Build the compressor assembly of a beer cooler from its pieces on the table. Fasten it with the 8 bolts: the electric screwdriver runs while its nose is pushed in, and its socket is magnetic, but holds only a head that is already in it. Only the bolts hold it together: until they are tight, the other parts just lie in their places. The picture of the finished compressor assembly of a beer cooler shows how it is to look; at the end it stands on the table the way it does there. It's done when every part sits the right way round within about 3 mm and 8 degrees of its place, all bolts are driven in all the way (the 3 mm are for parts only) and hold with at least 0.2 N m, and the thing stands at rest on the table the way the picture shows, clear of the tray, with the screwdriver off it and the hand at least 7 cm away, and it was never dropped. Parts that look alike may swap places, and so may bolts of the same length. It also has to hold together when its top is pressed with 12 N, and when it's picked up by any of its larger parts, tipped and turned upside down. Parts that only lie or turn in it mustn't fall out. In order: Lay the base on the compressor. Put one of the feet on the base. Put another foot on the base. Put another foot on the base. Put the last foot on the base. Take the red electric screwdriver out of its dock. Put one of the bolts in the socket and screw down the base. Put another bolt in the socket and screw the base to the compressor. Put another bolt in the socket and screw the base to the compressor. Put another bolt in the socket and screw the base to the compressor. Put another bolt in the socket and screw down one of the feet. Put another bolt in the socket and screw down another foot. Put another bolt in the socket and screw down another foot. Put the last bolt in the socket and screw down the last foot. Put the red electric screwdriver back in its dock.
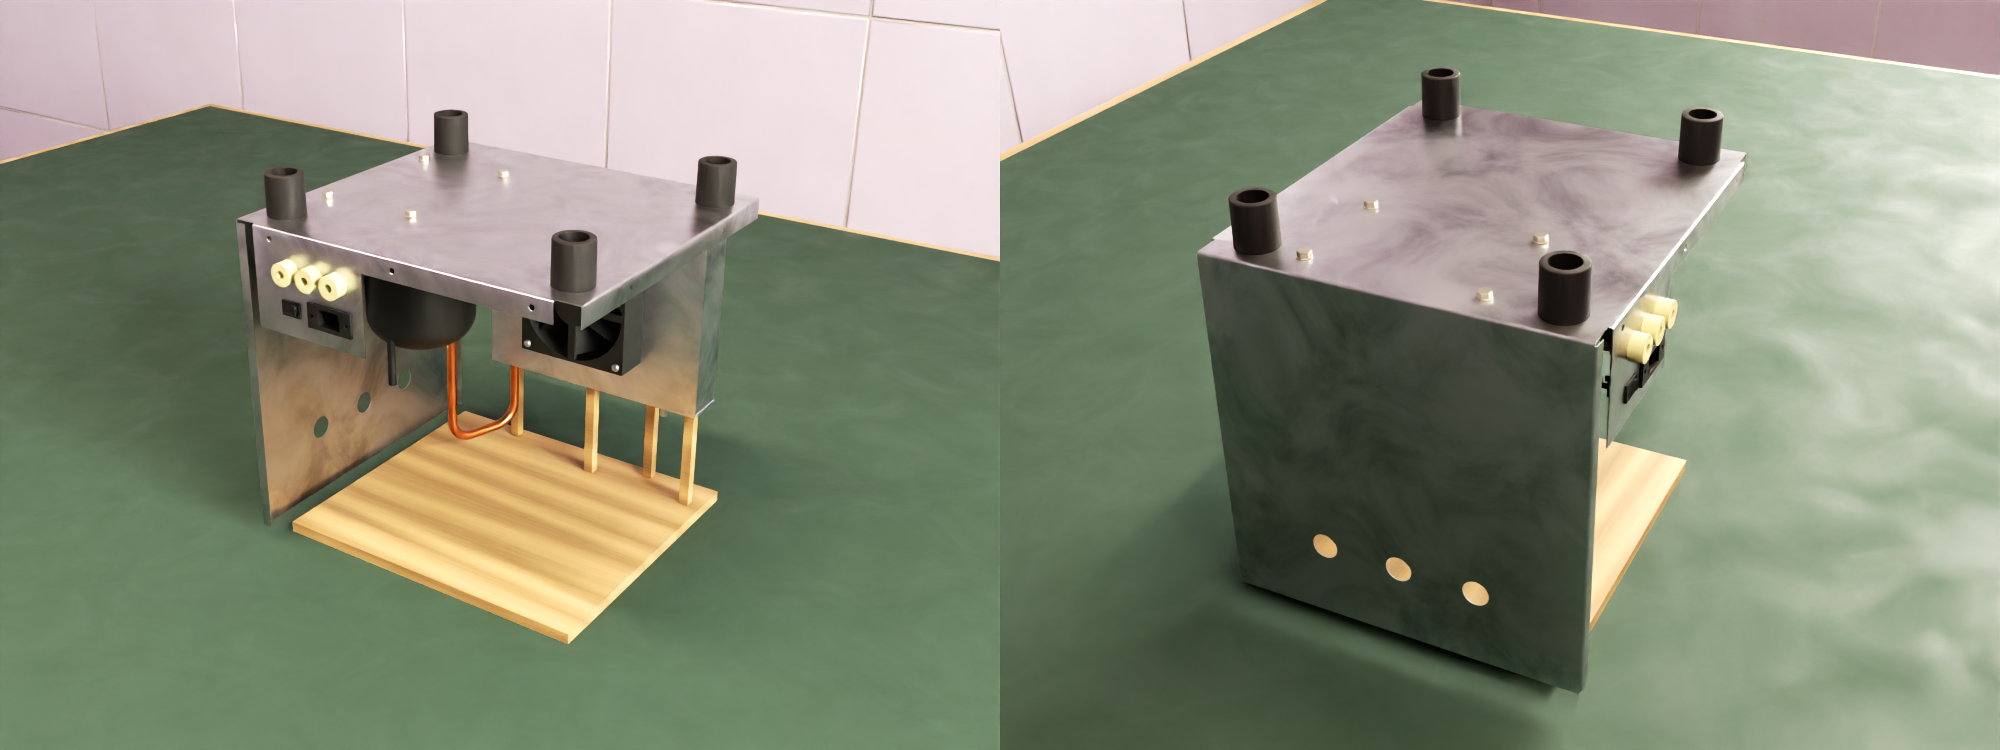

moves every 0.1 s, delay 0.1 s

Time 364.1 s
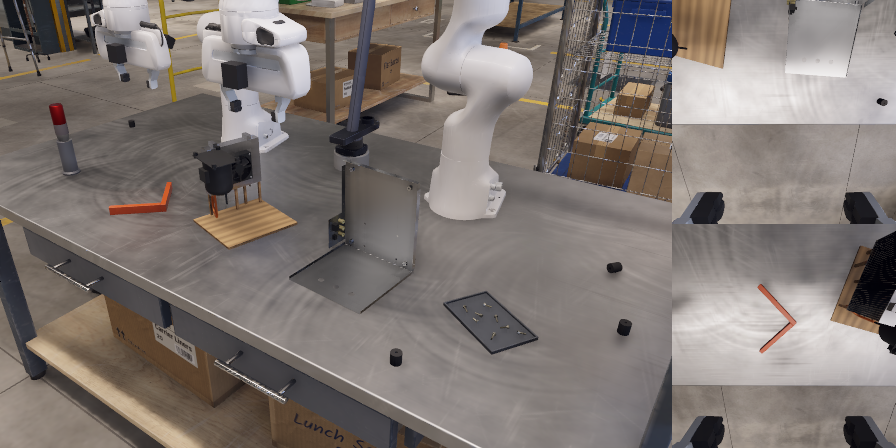C529 R392584574500600500581500442080e438496678 L468573485500600500581500442080e559498559

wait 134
R501500500500499500470 L501501501500501500462
R503501500500495500500 L505502503500505500500
R505502499500491500500 L511504505500509500500
R508503499500486500500 L516507507501512500500
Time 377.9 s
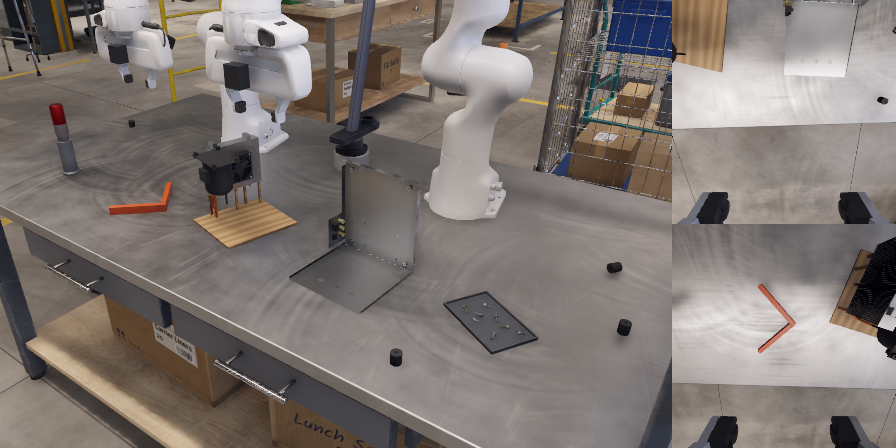C529 R393585574500600500584500446055e438496678 L469574485500600500578500438066e559498560

R510504499500483500500 L519509509501515499500
R511504499500482500500 L520510511501517499500
R511504498500482500500 L520509512501517500500
R511504499500482500500 L520509511501517500500
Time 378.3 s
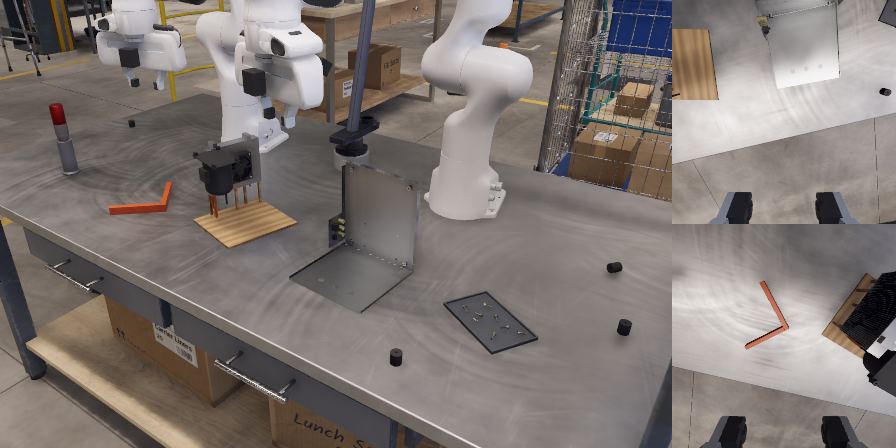C529 R397586573500600500595500469050e437496679 L477578489501600501561500421042e564496564

R511505499500482500500 L520509511501518499500
R510505499500482500500 L520509511501518499500
R510505499500482500500 L520509511501517500500
R511505499500482500500 L521509511501516500500
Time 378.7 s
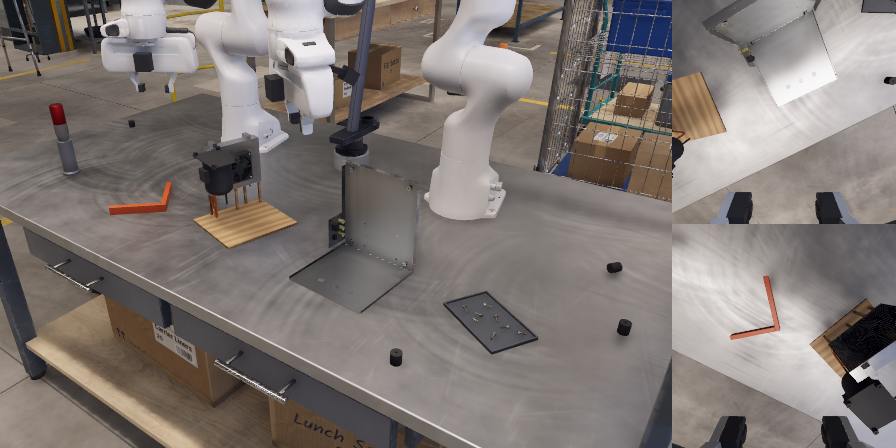C529 R401588573500600500600500497050e437495679 L486582494502600502538501407042e570495569

R511504499500482500500 L521509512501517500500
R510504498500482500500 L520509512501517500500
R510505498500482500500 L519509512501517500500
R511505499500482499500 L519509512501517499500
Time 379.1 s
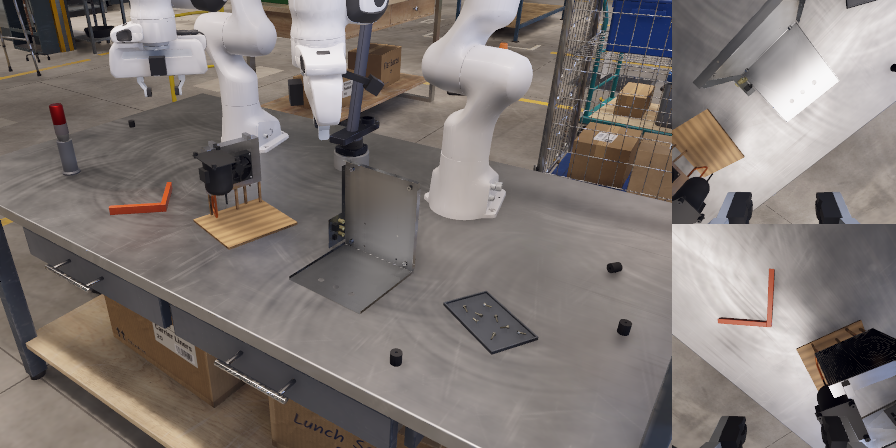C529 R406590572499600500597500524050e437495679 L495586499503600503513502401042e576495574

R511504500500482499500 L519509511501517499500
R511504500500482500500 L520509511502517500500
R511505499499482500500 L520509511502517500500
R511505499499482500500 L520509512502517500500
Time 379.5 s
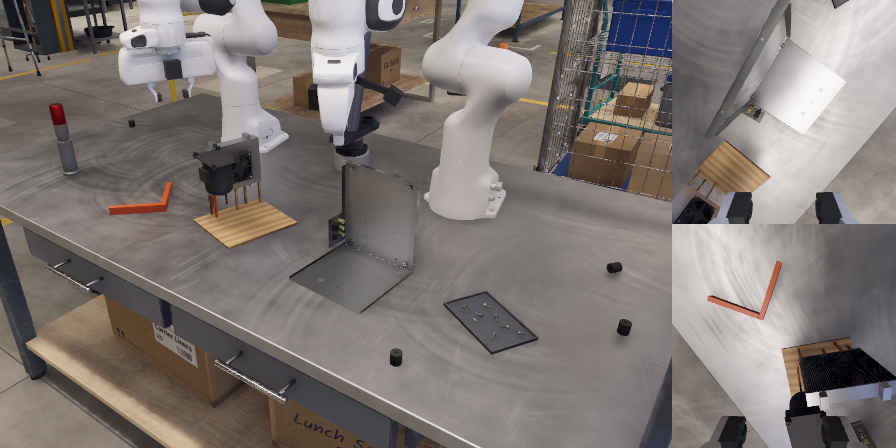C529 R410592572500600500586500550050e436495679 L504590503504600504486504401042e582496578

R511505499500482500500 L520510512502517500500
R511505499500482500500 L520509511501516500500
R511505499500482500500 L520509511501517500500
R510504499500482500500 L521509511502517500500
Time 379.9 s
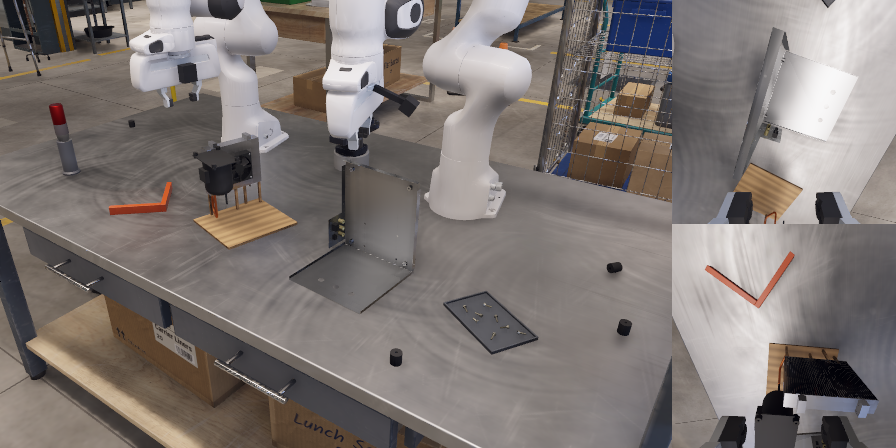C529 R415594571500600500569500572050e435495679 L512594508505600504461506408042e589497582

R510504499500482500500 L520509511502517500500
R510505499500482500500 L519510510502515500500
R511505499500482500500 L516512509501512500500
R510505499500482500500 L509515505501507500500
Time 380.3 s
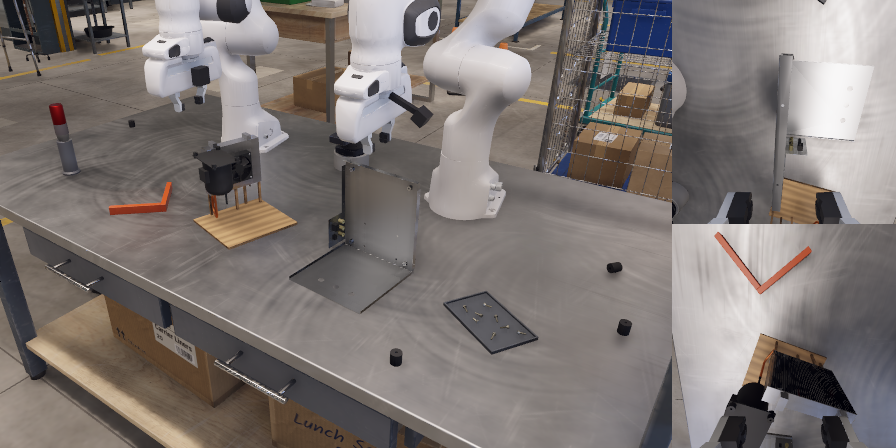C529 R419596571500600500546500589050e435495678 L521598513506600506440508421042e596499586

R511504499500482500500 L503515503
R511505499500482500500 L501510501
R511504498500482499500
R511505499500482499500 L500500500500500500500
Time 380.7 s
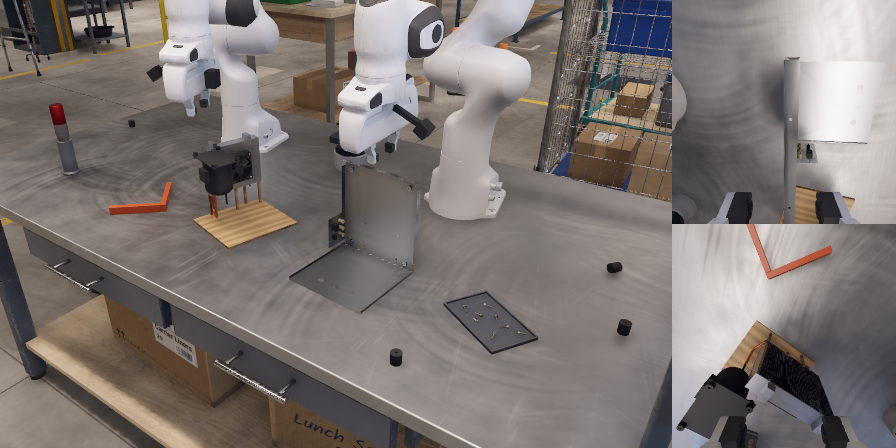C529 R424598570500600500520500598050e434495677 L522603514506600506436509423042e596499585

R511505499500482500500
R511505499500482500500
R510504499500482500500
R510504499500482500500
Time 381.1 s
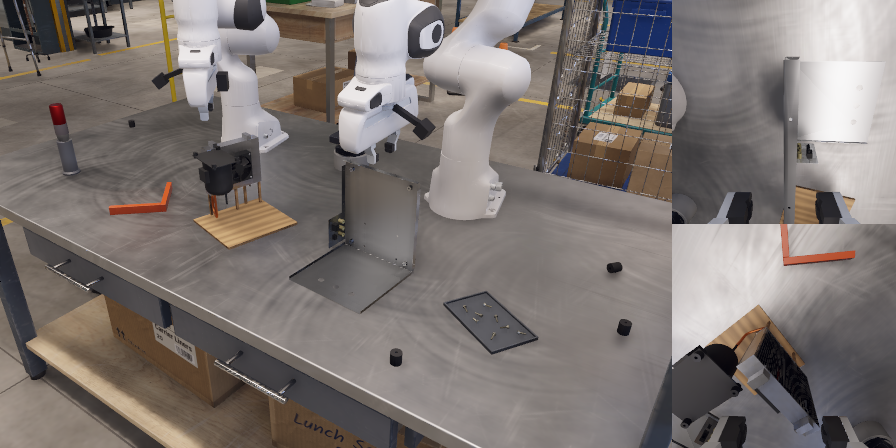C529 R429600569500600500492500600050e434495676 L522603514506600506436509424042e596499585

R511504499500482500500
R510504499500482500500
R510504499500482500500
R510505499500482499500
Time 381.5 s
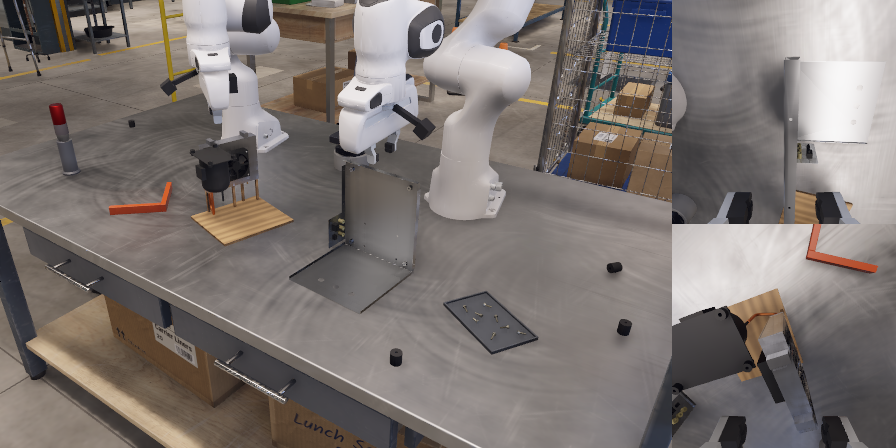C529 R433602569500600500465500594050e433495674 L522603514506600506436509423042e596499585

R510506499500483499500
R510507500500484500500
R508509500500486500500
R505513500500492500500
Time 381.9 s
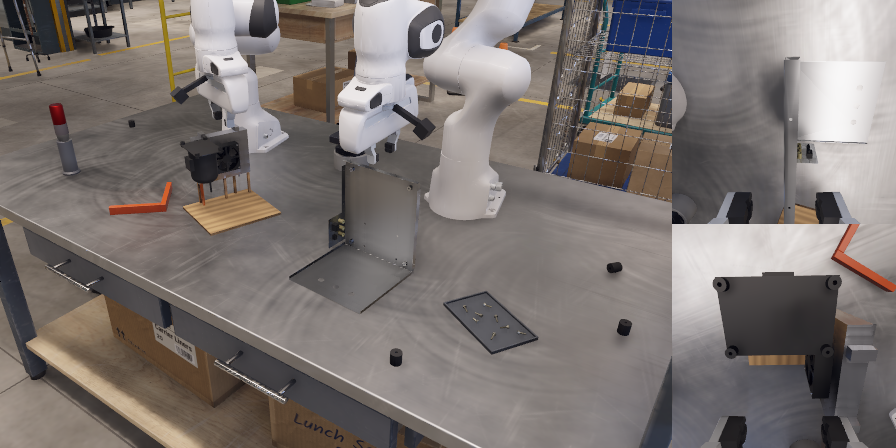C529 R438605568500600500442500581050e433495672 L522603514506600506436509423042e596499585

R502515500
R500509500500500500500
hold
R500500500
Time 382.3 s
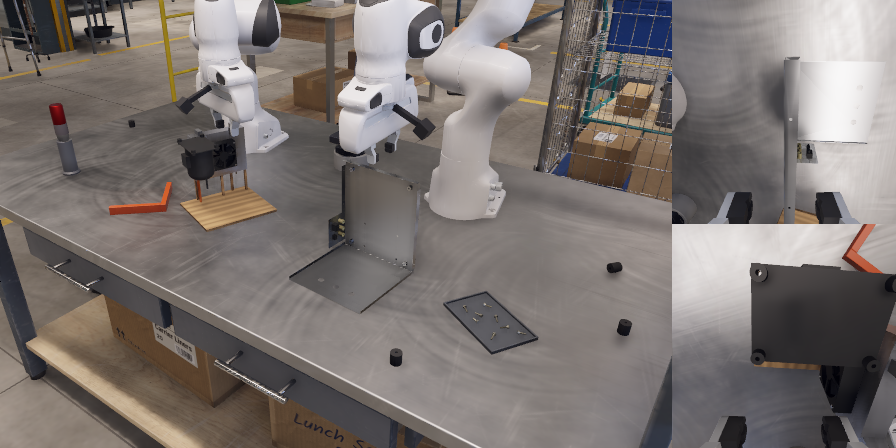C529 R438609568500600500438500579050e433496669 L522603514506600506436509423042e596499585

hold
R500500500
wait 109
R496499505 L499494500
R491497513500501500500 L498488500500499500500
R485494522500502500500 L498493500
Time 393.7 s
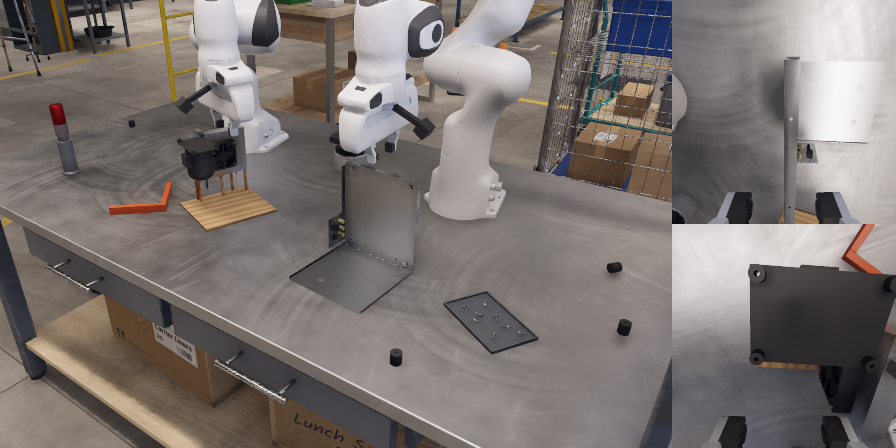C529 R438609569500600500438500579050e433496670 L522602514506600506436509423042e596499586

R481491530500502500500 L499506501
R479491533500503500500 L500510501
R480494531500503500500 L500505501
R486503521 L500501500
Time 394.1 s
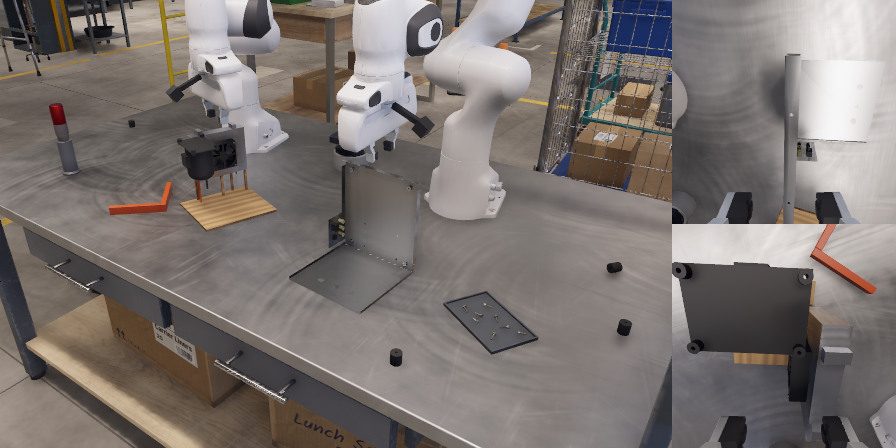C529 R430606581500600500441500581050e434495684 L522603514506600506437509423042e596499585

R493512509
R498512502
R499505500
hold
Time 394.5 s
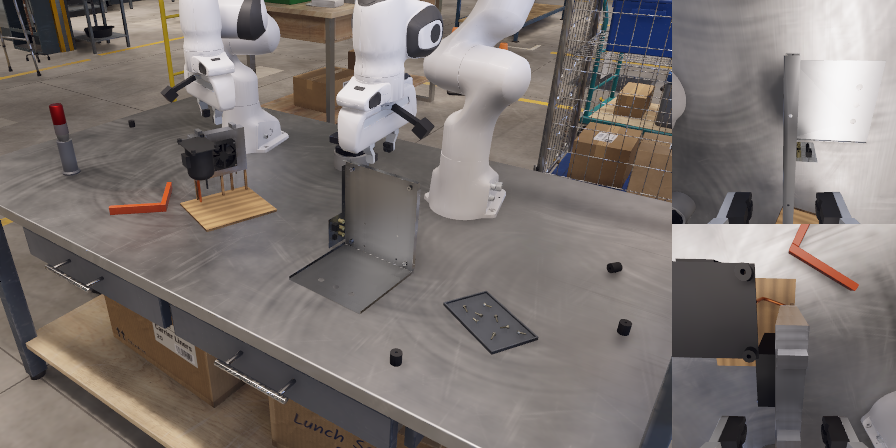C529 R426609587500600500442500582050e434496687 L521603514506600506437509423042e596499585

R500500500
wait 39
R500501500 L500501500
R498508501500501500500 L501509501
R497515502500502500500 L502518501
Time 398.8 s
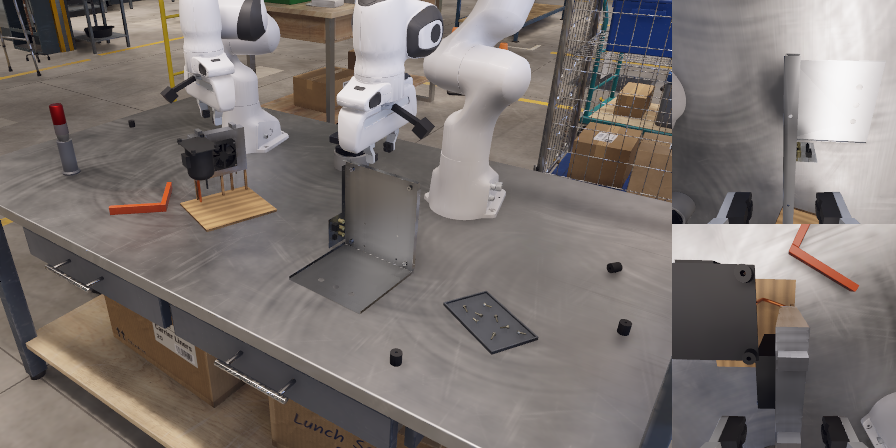C529 R426609586500600500442500582050e434496687 L522603514506600506437508423042e596499585

R497520502 L502522501
R499519501 L501520500
R500518500 L500519501
R500516499 L500519501
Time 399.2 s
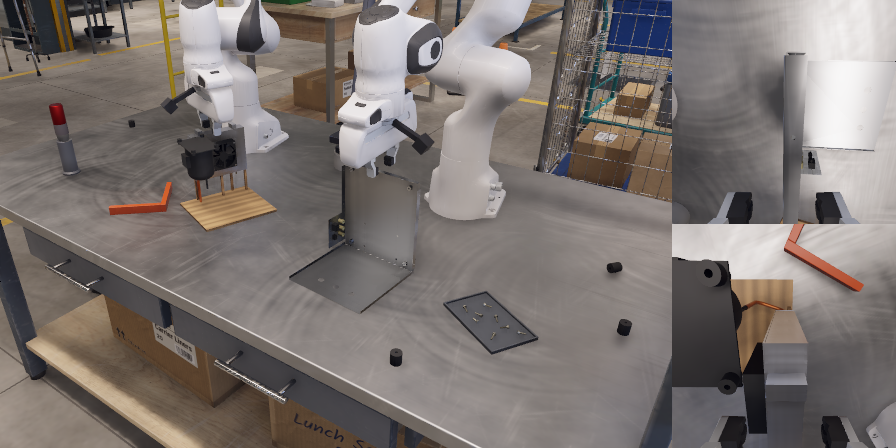C529 R425617587500600500444500583050e433495681 L522611514506600506437509423042e591497582

R500510500 L500518501
R500504500 L501516501
L501510501
hold
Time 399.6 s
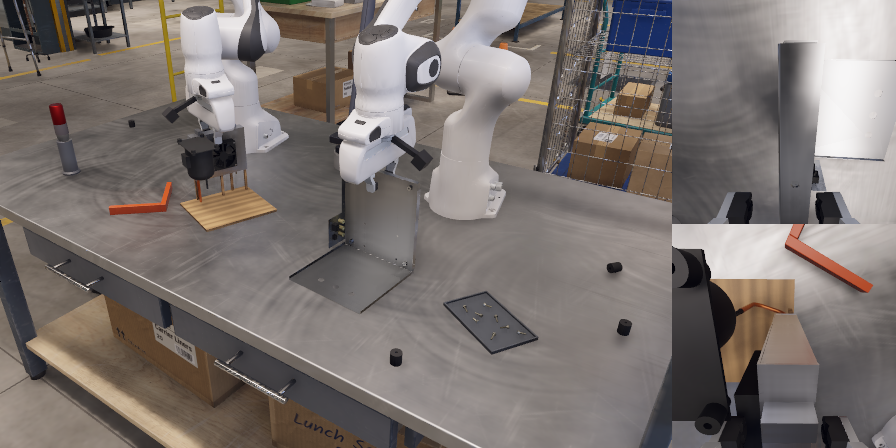C529 R425621587500600500443500583050e432495676 L522619515506600506437509423042e586496577

hold
R500499500500500500460 L500500500
R500500500500500500460
R500500500500500500460
R500500500500500500460
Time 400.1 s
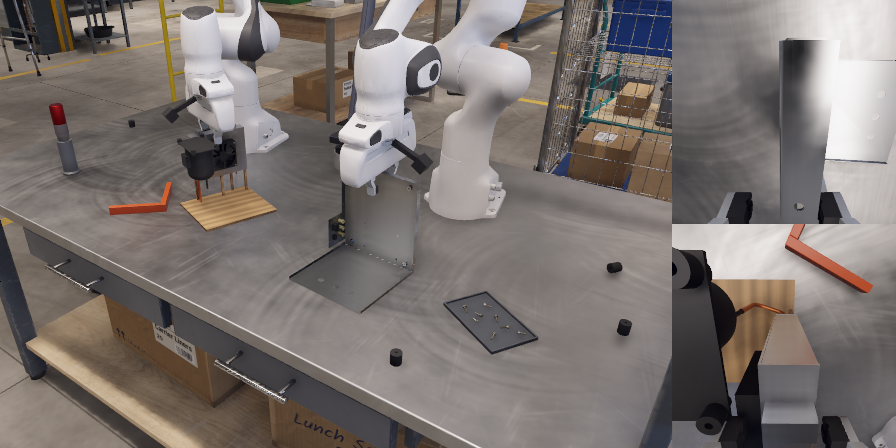C529 R425621587500600500443500583045e432495676 L522620515506600506437509423042e586496577

R500500500500500500470
hold
L500500500500500500460
L500500500500500500460
L500500500500500500460
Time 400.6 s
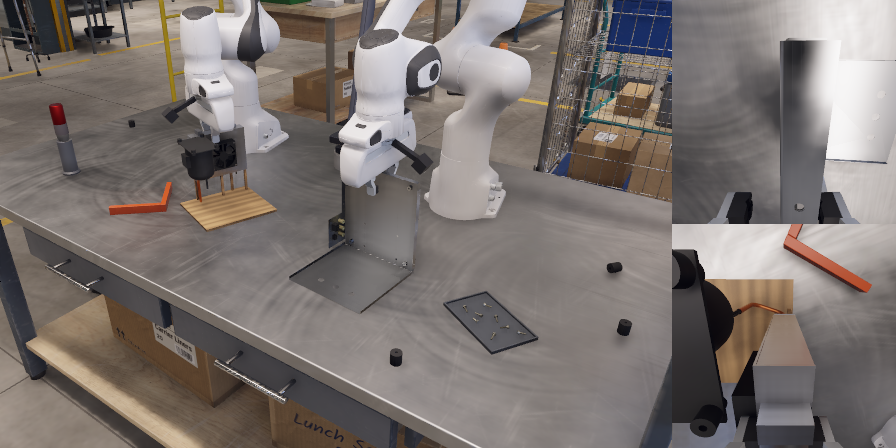C529 R425621587500600500444500583025e432495676 L522620515506600506437509423042e586496577

L500500500500500500460
hold
hold
hold
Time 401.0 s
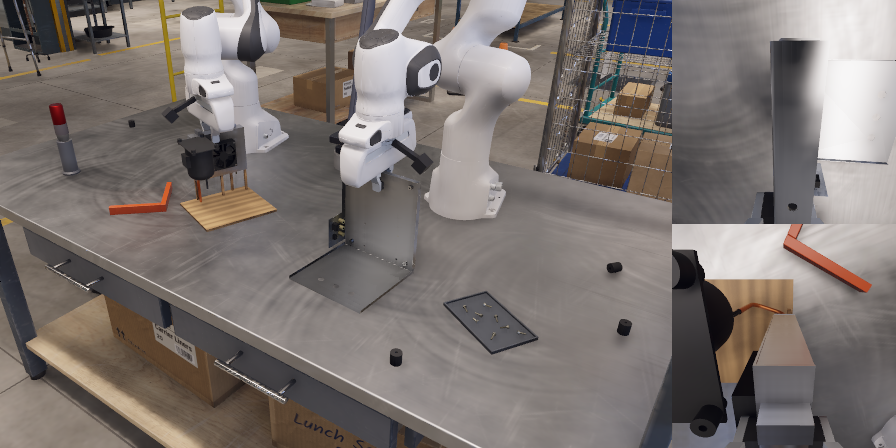C529 R425621587500600500444500583025e432495676 L522620515506600506437509423004e586496577

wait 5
L500499500
L500493499
L499486498
L498482498
L499482500
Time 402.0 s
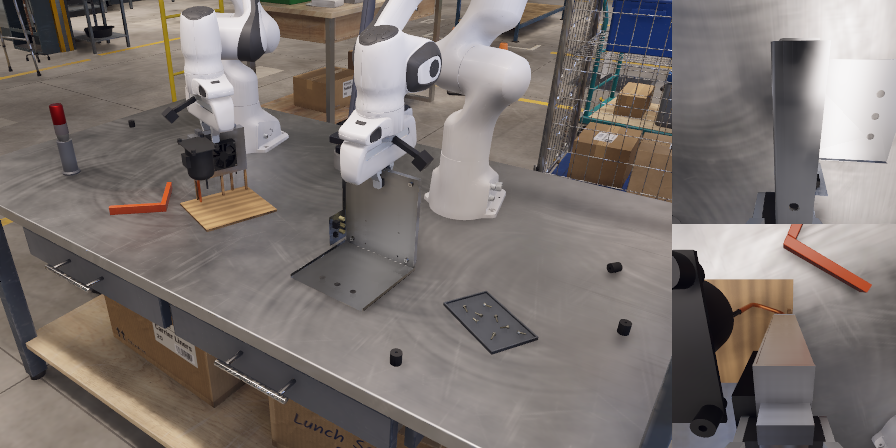C529 R425621587500600500444500583025e432495676 L522617515506600506437509423004e587496578

L500487500
L500494500
hold
hold
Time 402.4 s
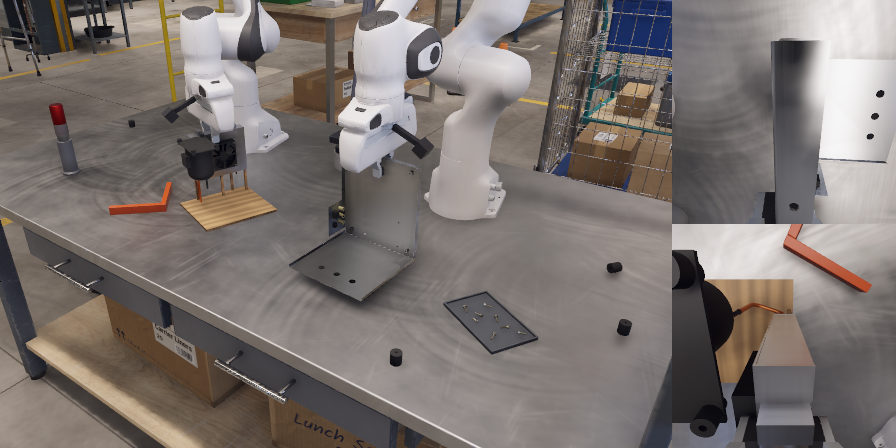C529 R425621587500600500444500583025e432495676 L522612515506600506437509423004e591497581

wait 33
R501499499
R501497499
R501495499500500500500
R503495500500503500500
R504495501500506500500
R506495501500511500500
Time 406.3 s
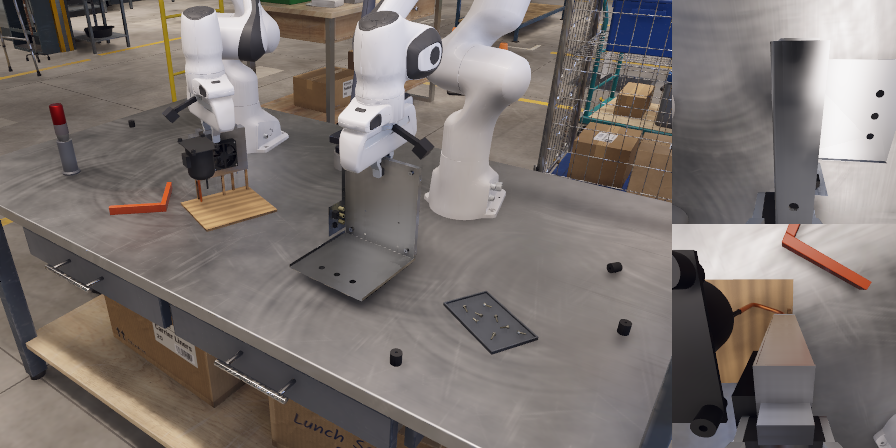C529 R426621587500600500446500584025e432495677 L522612515506600506437509423004e591497581

R507495502500515500500
R507496502500518500500
R507496502500518500500
R508496502500518500500
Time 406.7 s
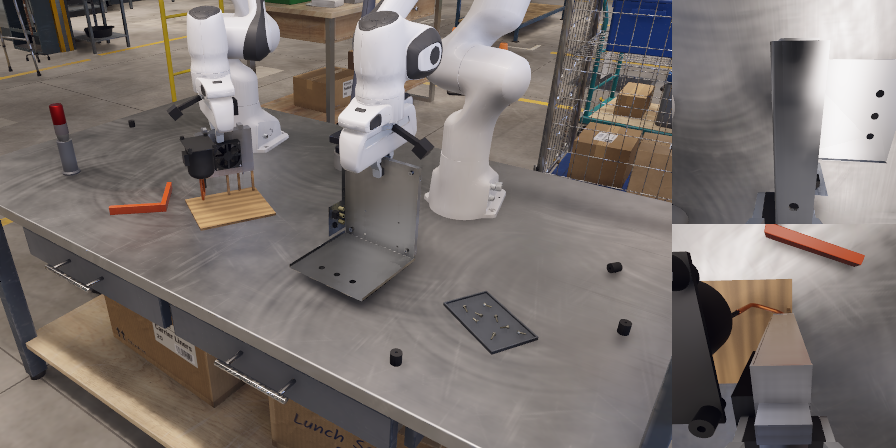C529 R429621588500600500463500593025e433495678 L522612515506600506437509423004e591497581

R508495502500518500500
R508495502500517500500
R508495502500517500500
R508495501500518500500
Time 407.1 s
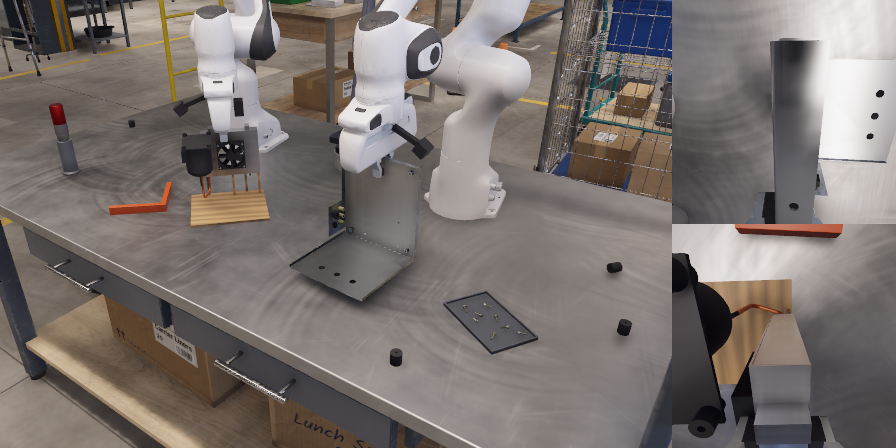C529 R433621589500600500486500599026e435495679 L522612515506600506437509423004e591497581

R509495500500518500500
R510495500500517500500
R510495500500517500500
R510495499500517500500
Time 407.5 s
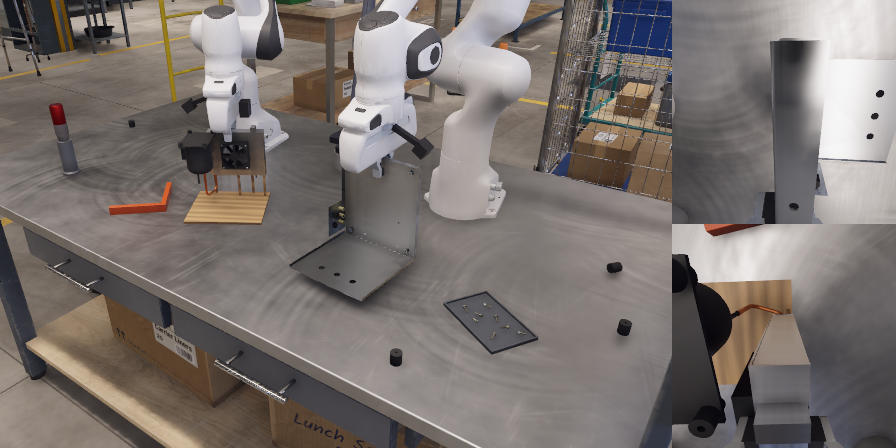C529 R437621590500600500510500600026e436495679 L522612515506600506437509423004e591497581

R511495498500518500500
R510496497500518500500
R510496497500517500500
R500500500500500500500
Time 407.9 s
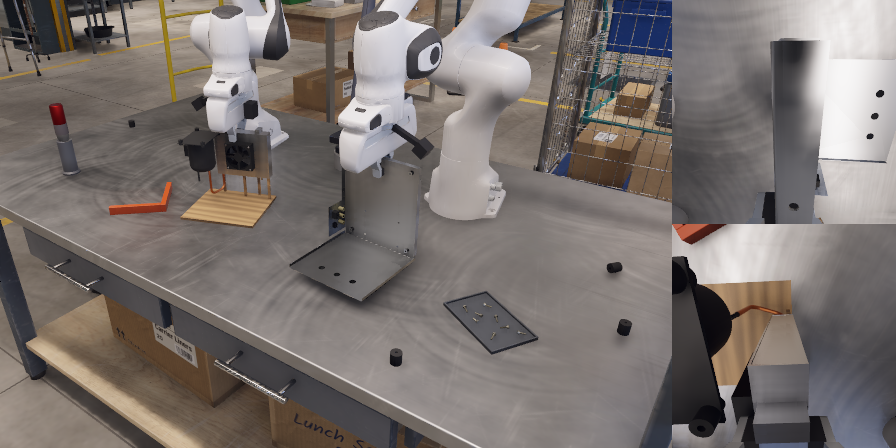C529 R440621589499600500529500596026e437496679 L522612515506600506437509423004e591497581

hold
hold
hold
hold
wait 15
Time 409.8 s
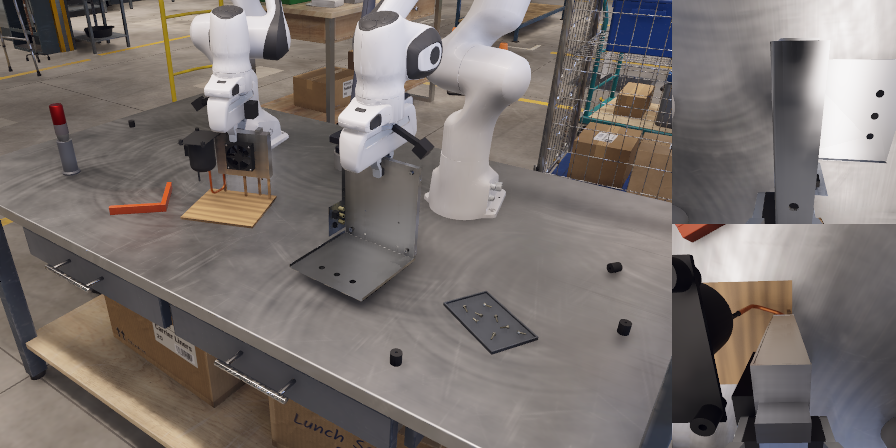C529 R441621589499600500527500596025e437495679 L522612515506600506437509423004e591497581

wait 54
R500497500
R500496500500504500500
R502495499500506500500
R504495499500509500500
R505495499500510500500
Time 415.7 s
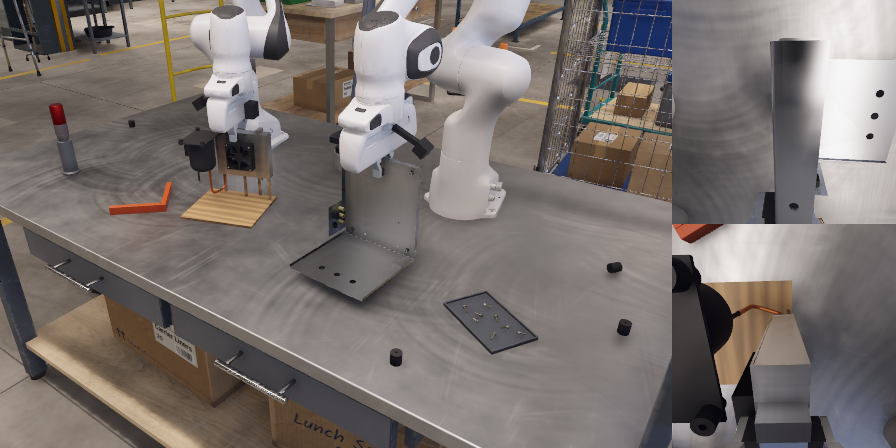C529 R441621589499600500531500595025e437495678 L522612515506600506437509423004e591497581

R505495498500511500500
R505496497500511500500
R504496497499510500500
R504496497499509500500
